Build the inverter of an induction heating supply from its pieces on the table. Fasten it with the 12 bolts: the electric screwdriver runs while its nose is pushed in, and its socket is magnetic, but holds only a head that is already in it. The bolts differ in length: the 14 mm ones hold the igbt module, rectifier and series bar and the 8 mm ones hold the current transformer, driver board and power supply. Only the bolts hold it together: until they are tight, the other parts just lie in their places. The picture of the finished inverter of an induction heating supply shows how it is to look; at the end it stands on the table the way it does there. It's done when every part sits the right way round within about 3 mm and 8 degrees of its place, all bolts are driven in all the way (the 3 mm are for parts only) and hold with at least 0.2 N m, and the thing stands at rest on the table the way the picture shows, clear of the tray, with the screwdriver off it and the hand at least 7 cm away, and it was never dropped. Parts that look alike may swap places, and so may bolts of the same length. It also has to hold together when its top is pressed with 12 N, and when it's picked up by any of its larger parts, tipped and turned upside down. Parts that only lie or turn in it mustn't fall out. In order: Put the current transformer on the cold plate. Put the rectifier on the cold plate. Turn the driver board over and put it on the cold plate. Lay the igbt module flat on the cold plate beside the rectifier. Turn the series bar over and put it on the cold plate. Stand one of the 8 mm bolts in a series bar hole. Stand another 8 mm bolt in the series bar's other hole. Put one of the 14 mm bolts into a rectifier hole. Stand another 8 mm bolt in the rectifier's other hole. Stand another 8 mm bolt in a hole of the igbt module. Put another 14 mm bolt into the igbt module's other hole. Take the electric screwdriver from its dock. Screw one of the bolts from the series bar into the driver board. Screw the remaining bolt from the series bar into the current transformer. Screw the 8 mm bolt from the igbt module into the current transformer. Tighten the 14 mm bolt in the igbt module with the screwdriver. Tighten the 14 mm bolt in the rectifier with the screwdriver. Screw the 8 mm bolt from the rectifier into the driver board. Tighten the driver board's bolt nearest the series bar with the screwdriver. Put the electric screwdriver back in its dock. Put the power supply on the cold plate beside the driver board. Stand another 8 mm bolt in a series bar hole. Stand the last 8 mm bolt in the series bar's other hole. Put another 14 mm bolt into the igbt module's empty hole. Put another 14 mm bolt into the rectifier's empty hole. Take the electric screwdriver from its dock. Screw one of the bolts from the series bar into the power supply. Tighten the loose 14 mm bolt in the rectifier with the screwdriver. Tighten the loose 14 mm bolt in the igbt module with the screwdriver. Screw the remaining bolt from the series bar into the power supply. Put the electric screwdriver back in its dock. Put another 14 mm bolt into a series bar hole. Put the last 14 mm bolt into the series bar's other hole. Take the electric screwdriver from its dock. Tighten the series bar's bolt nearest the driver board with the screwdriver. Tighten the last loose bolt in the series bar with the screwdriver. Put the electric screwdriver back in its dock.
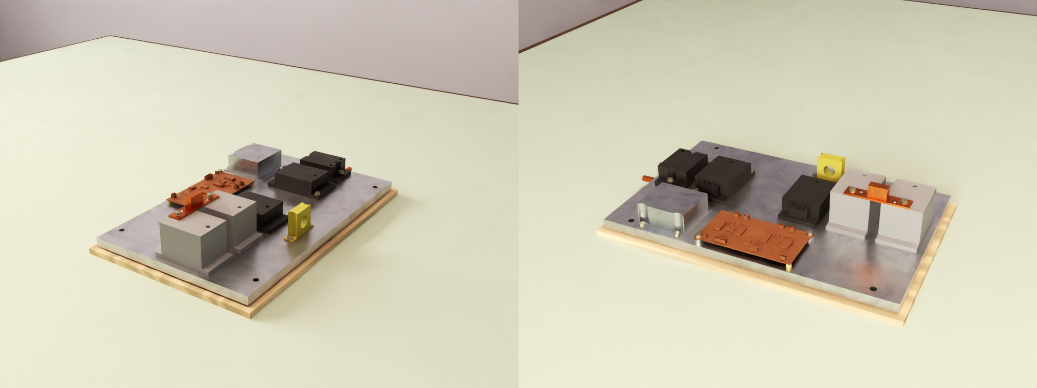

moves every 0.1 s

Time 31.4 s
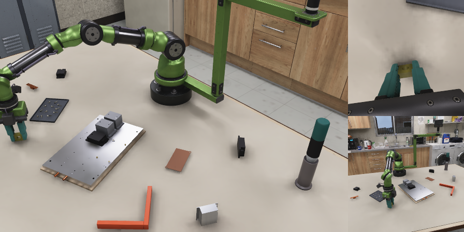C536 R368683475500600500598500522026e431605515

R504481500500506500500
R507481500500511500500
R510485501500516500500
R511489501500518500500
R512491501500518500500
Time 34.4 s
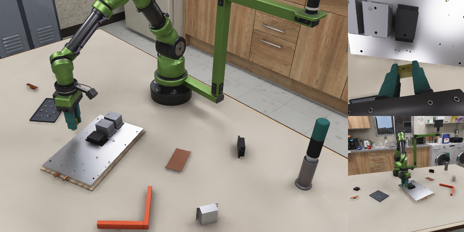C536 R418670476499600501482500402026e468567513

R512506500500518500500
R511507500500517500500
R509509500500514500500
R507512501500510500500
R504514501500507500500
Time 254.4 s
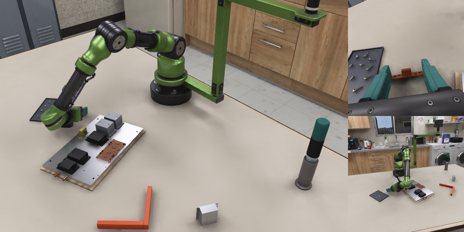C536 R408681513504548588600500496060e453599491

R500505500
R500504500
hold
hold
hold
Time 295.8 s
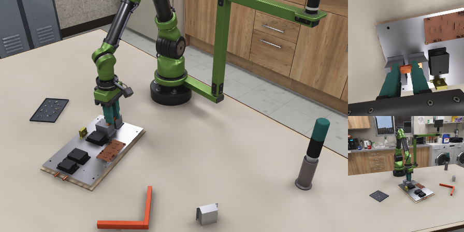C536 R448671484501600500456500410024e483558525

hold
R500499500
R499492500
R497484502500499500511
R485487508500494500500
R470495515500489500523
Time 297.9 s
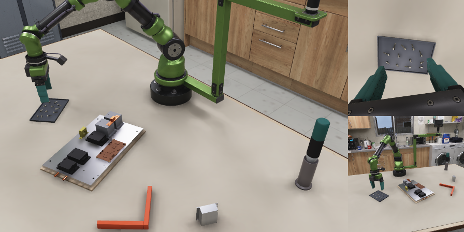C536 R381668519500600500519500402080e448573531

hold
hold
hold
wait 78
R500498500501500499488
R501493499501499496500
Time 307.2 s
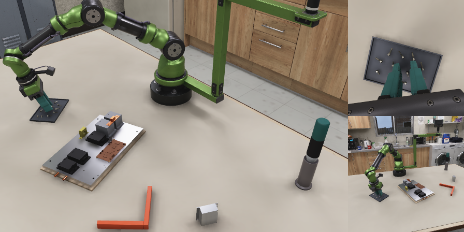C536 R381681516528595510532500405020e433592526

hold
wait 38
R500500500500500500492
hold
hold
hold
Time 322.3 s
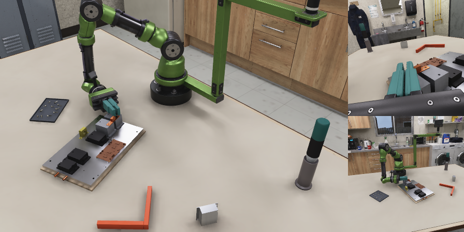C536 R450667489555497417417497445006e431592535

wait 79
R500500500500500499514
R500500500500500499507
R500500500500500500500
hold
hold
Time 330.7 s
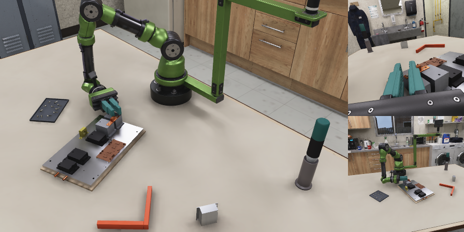C536 R450667489555497417417498445013e431592535

R499494501
R497484503500501500500
R492480507502506499500
R485483510504512499500
R480488511506516499500
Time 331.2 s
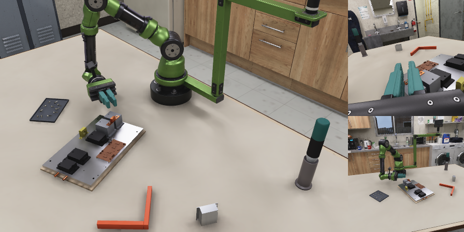C536 R446659492545500411411500455013e435584538

R478492512506517498505
R475495514506517498500
R473497515506517498503
R471499516506518498500
R469500517506518499504
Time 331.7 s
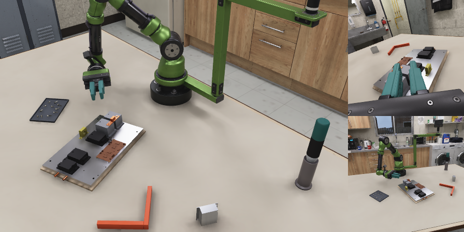C536 R431657500514510401401507487016e441578542

R466501518506518499500
R465502519506517498500
R464502519507517498500
R463502519507518499500
R463504520506518499500e502500490
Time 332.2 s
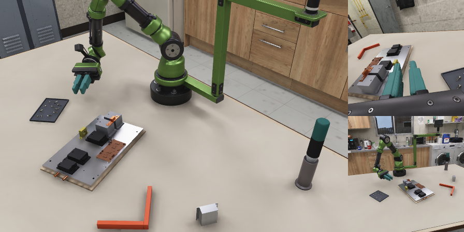C536 R412658511482522404403509520017e443575541

R463505520506518498503
R464506520506518498500
R465507520507518499500
R466509519507518499500
R468510518507518498500
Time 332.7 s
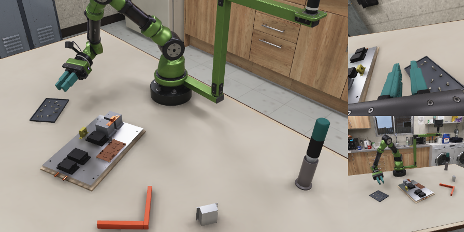C536 R393662521453533418415508552020e443577535

R470511516506518498500
R472512515506518499500
R474515514507518499500
R476518513507518498500
R480522510506516498500
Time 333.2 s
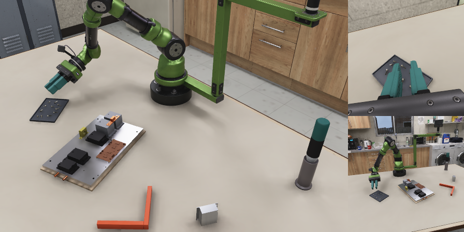C536 R379670529431543441436503577020e442581525

R486526508505513499500
R492525504503508499500
R497520502501504500500
R499512501
hold
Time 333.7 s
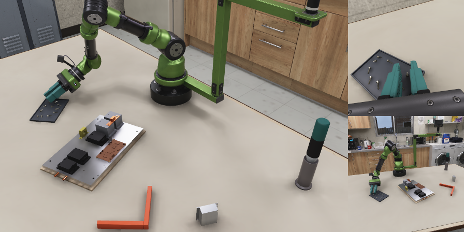C536 R375680531426545450444500583020e437589521

hold
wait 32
R500500500501500500492
hold
hold
hold
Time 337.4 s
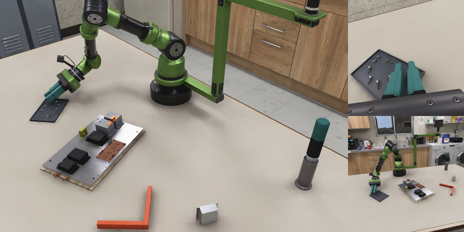C536 R375680531426546451444500583012e438589520

R500501500
R500504499
R500506499e497507497
R500504500
hold
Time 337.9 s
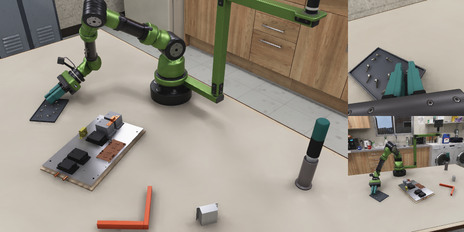C536 R375681530426546451444500583012e437590519

hold
hold
hold
hold
hold
R500500500500500500488
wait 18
R500498500
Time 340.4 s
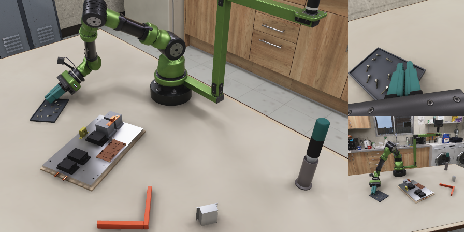C536 R375681530426546451444500583006e437590520

R501489499501499498500
R505479495503498497500
R513474488507496493500
R520474482510495490500
R525479479512494489500
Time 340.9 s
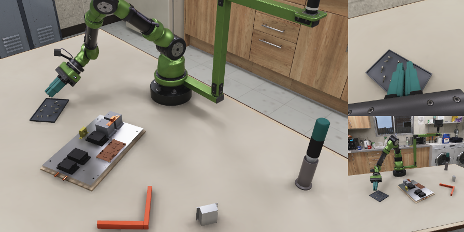C536 R380671526434557452440497580006e450577518

R528484478512494488500
R532487475513494488500e549472500
R534488472513493488500
R537491470513493487500
R539492469513494487500
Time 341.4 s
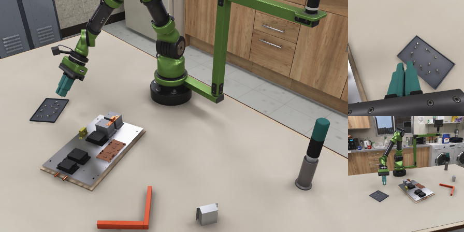C536 R398664512454580462430494571006e476561520

R539494467513494488500e538491502
R539496466513493488500
R540497466513493488500
R540498468513494488500e528506481
R539499468513494488500e520505487
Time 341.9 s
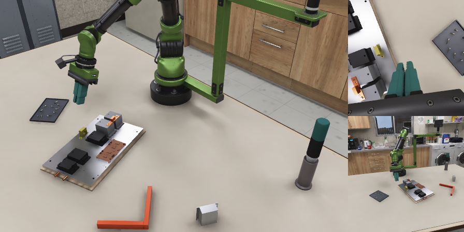C536 R419661494476595479420494560006e494560516

R538500468513494487500e510504490
R535502470513494487500e503506488
R531504474513494488500e498508485
R527506477512493488500e493509483
R524508480511494488500e490511482
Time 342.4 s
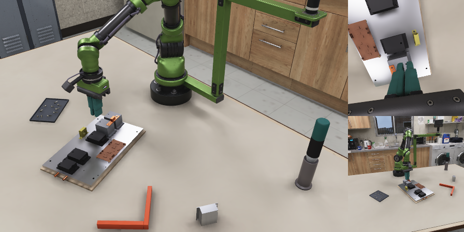C536 R437662479499600501413499549006e496564508

R519512485510495490500
R514514491507496493500
R508513497
R504510501
R501505502500500500500
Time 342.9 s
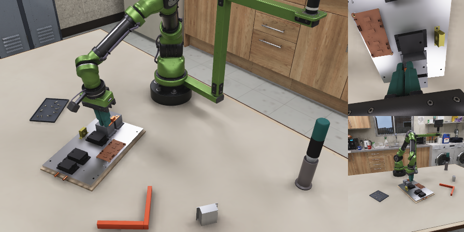C536 R443669475509599512411503545006e494569501

hold
hold
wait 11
R500501500
R501502500
R501503501
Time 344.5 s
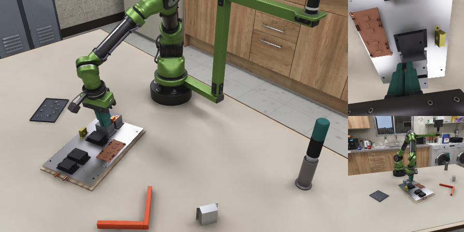C536 R443669476509599512411503545006e494569500

R500504501
hold
hold
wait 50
R500500500500500500515
R500500500500500500507
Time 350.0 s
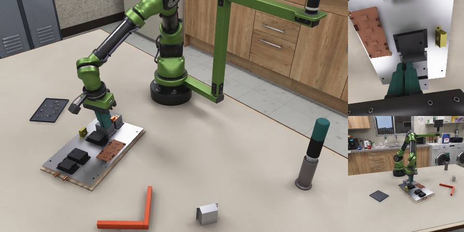C536 R443670476509599512411503545006e494569500

hold
hold
hold
hold
hold
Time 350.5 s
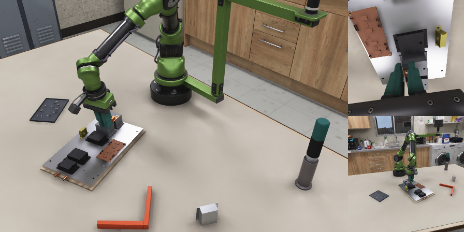C536 R443670476509599512411503545013e494569500

R499495500500499500500
R497487500499496501500
R494485502498492502500
R490488505497488504500
R488491507497485505500
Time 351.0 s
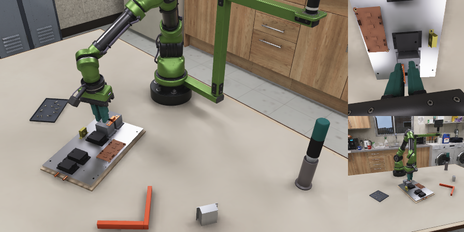C536 R440665477504599510405500532013e494566505

R487494508496483505500
R487496510497482505500
R487497510497483506500
R486498510498483506500
R484498511498483506500
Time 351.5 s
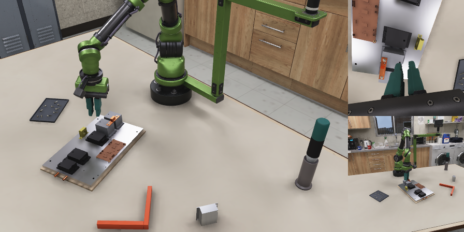C536 R433663482491600504400491500013e493562513

R483498512498483506500
R483498512499483507500
R482499513500483507500
R481499513500483507500
R481499514500483507500
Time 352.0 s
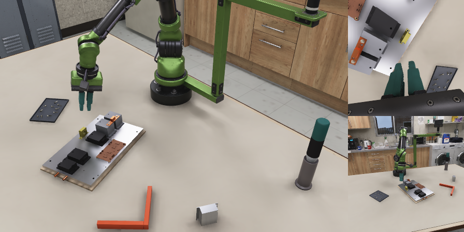C536 R423662489479598497407479469013e490559519

R480499514500483508500
R479500515501483508500
R479500515502484508500
R479501515502484508500
R479501514502484508500
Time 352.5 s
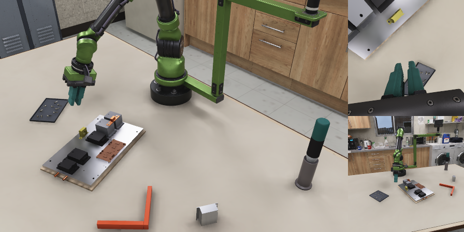C536 R412662497467594491426468442013e486558524

R479501514503484509500
R478502515503484509500
R478502515504484509500
R478502516504484509500
R479503515504484509500
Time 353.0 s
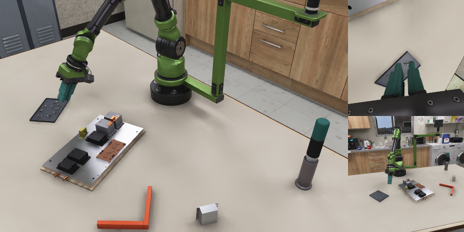C536 R400663505455588485452462421013e480558529

R480503515504485510503
R481503514505486510500
R481503514505487509500
R482504513506487509500
R482504513506487510496
